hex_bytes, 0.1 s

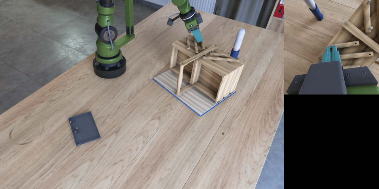R 269 586 993, 51 86 1, -4 3 -100, 6. Camera 1533, 0 69 72, 100 -1 0

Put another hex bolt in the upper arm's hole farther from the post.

8008008008007F87FFC92
